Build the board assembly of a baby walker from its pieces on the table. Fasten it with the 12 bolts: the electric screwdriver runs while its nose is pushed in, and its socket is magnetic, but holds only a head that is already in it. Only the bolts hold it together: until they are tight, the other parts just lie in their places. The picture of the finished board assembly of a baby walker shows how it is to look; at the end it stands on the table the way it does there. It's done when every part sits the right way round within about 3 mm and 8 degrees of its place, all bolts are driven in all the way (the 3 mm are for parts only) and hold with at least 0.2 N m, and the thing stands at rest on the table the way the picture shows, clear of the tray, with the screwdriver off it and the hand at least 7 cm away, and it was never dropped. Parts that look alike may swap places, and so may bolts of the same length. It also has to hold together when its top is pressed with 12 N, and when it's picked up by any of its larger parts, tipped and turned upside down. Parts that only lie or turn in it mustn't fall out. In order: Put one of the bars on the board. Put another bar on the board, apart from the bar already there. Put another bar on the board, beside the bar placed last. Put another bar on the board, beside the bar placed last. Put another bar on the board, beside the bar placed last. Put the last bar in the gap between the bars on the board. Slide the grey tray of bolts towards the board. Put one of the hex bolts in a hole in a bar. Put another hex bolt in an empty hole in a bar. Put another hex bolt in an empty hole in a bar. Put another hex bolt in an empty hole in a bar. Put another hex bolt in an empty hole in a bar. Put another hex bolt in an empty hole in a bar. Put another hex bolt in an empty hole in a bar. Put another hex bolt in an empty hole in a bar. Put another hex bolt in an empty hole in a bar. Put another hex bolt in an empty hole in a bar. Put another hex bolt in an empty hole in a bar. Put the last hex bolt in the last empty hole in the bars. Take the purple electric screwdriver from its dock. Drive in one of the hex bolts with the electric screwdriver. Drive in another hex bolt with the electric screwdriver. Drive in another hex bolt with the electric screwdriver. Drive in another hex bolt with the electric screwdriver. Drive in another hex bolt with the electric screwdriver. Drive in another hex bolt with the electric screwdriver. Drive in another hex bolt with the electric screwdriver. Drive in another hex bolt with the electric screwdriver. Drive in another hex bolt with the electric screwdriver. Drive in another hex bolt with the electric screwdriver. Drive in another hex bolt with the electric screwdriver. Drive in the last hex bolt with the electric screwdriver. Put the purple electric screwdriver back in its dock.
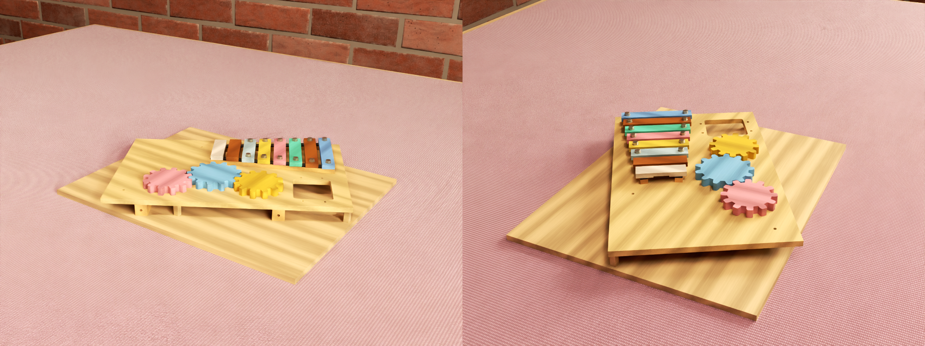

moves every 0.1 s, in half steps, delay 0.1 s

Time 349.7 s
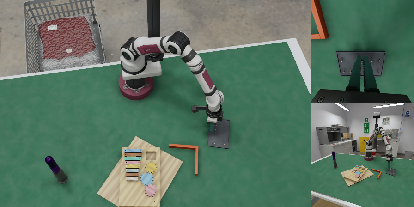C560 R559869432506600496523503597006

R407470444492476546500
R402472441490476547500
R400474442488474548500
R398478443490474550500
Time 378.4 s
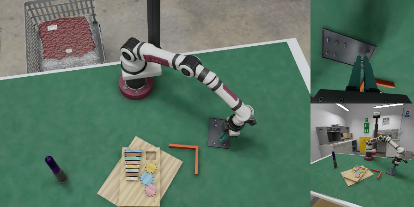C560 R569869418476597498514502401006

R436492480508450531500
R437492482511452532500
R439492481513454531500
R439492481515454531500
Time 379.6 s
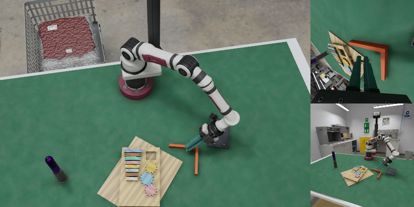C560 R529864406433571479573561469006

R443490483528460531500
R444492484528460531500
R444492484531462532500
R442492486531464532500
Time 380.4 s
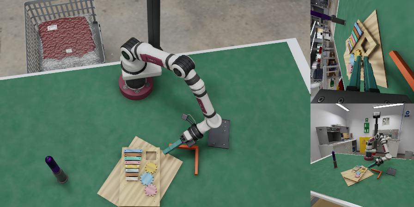C560 R504861400421550465536585539006

R444492489537468533500
R446492488537470533500
R445492486537470533500
R445492486537470533500
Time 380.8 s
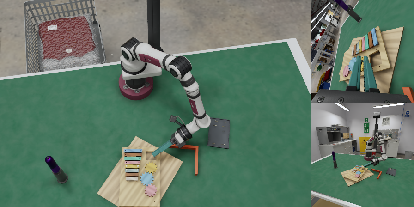C560 R492859397420542458505575566006

R446492488537470533500
R447492489537472533500
R447494492538474534500
R447494492538472534500
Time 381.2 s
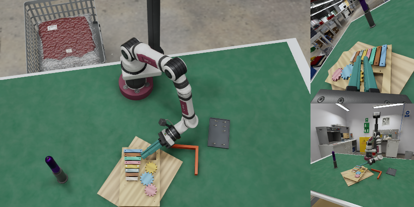C560 R480857394420535451473551581006

R446494490538472532500
R446498490538474532500
R448506491537476533500
R455514493531480529500
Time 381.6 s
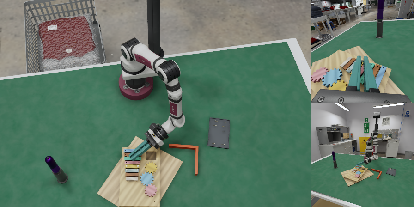C560 R468857392423531445447517583006

R472522496520488517500
R490524500508494507500
R498514501
R500504500
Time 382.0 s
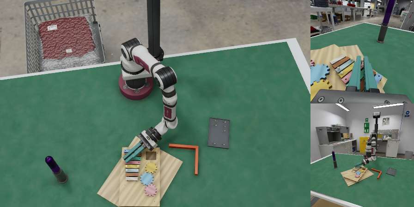C560 R463861391424529442440501580006

hold
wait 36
R500502500502500499500
R502504499500498497500
R502504499500498497500
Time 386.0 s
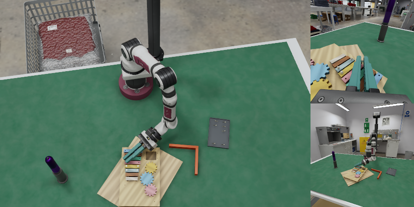C560 R463861391424530442439501580006

hold
hold
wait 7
R501500502498502501500
hold
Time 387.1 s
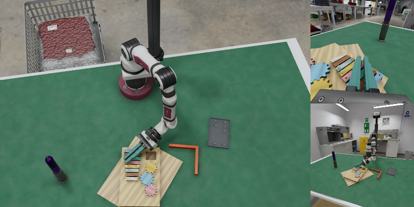C560 R463862391425531442439502579006

R500500500498502501500
R500500500498502501500
hold
R500502500498500501500
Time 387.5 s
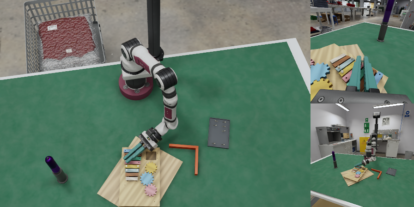C560 R463862391424530443440502580006

R500506500
R500508500
R500508500
R500508500
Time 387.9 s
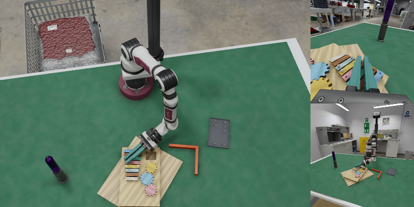C560 R463863392424529442440502580006

R500508500
R500506500
hold
hold
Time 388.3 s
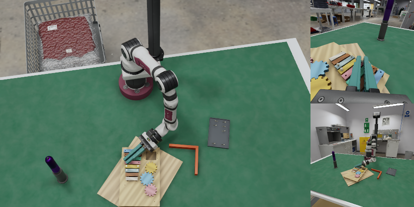C560 R463864391423528442440502580006

hold
hold
R500502500500500500514
R500502500500500500507
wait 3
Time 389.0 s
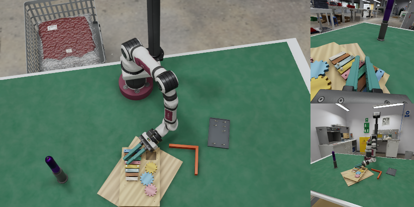C560 R463864391423528442440502580013

hold
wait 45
R500496500
R503484500499500498500
R510472503494504495497
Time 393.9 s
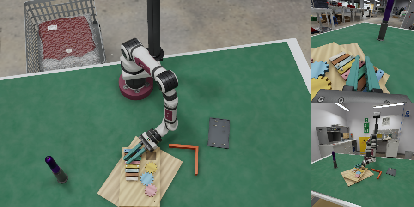C560 R463864392423528442440502580013

R528470507481512484506
R543472511468520474500
R551480512463524467500
R553488511461524467500
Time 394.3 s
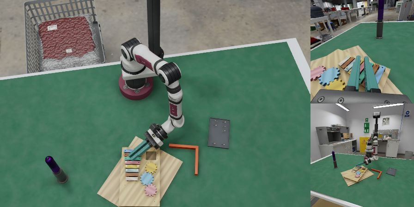C560 R470857393422530445451525583009

R554494512461524467500
R554496512462526466500
R553496515462526466500
R553498515462526466500
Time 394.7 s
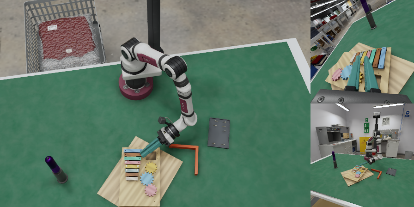C560 R482856396421535450477558578009

R555498514464526464500
R555498514465528466500
R556500516465528466500
R555502517467530465500
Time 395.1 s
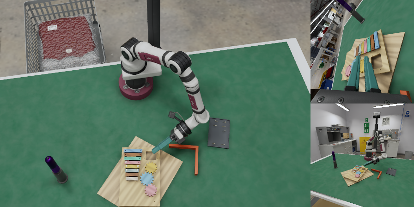C560 R494856400421542456509579560009

R555502517467532465500
R556504518467532465500
R556506518468532467500
R555506517468532467500
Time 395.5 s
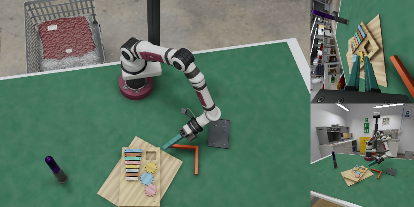C560 R507856404423552462541585533009

R555506517469534465500
R556506518471536467500
R557508520472538466500
R557508520472538466500
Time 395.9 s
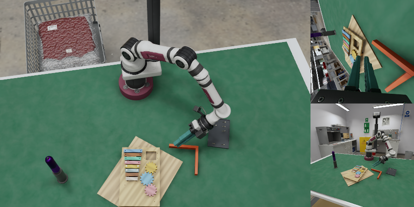C560 R519858408428562469566576499009

R557506520473538467500
R557508520476540468500
R557510523478540467500
R557510523479542468500
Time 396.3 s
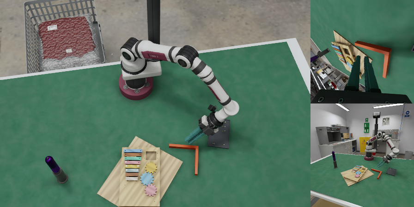C560 R532859412436573476576555465009

R558508524479544468500
R558510524480544470500
R559512523482544469500
R562512524485546469500
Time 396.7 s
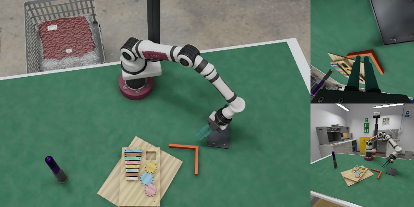C560 R545861418447583482569530434009

R561512525487546469500
R561514525487548469500
R562514527490548470500
R560514528493548470500
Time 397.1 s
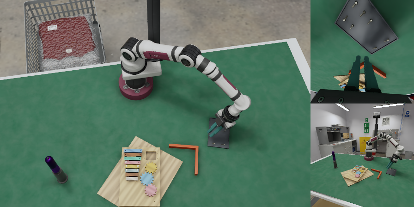C560 R559863423461592490545509411009

R562516527493550470500
R562518527496550471500
R559524526500548473500
R551528522499542476500
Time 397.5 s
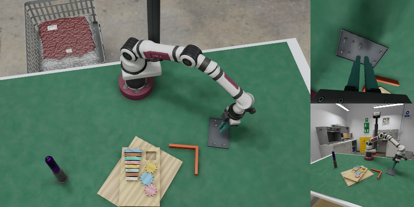C560 R572867430478598497511500401009

R531530512501526484500
R512528503501510492500
hold
hold
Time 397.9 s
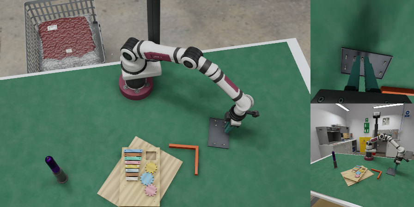C560 R578873432487599501494500400009

R500502500500500500500
R500502500
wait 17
R499500498
hold
R499502498
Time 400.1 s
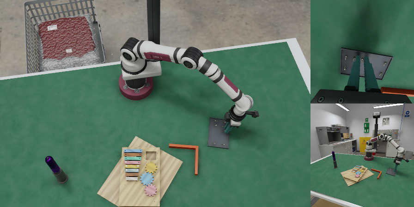C560 R577873432488599501494500400009

R500506500
R500508500
R500508500
R500508500
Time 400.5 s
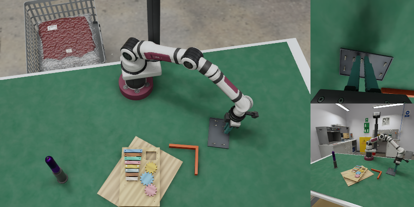C560 R577874432487599501494500400009

R500506500
R500504500
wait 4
R500502500500500500491
hold
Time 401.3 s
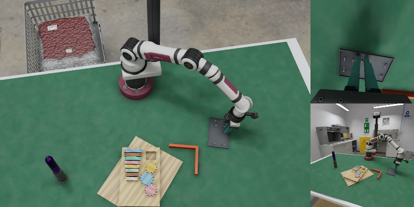C560 R577875432488599501494500400009

hold
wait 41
R500500500
R497486500501498502500
R492472496501492504500
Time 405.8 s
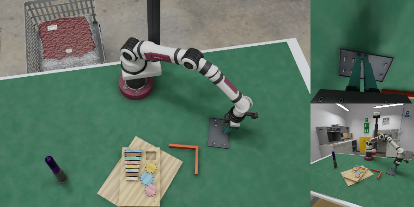C560 R577875431488599501494500400006

R476472488499476513500
R457478479501458522500
R447484475503450525500
R445490476506450525500
